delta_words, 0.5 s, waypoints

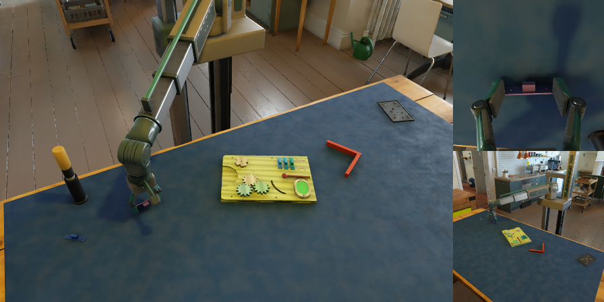R -260 849 684, -3 100 5, -79 0 -61, 68. Base. Camera 872, 0 67 74, 100 0 0

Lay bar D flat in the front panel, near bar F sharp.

R left 2 up 4 away 2 tipnear 19 tipright 14 close 2 B500500500
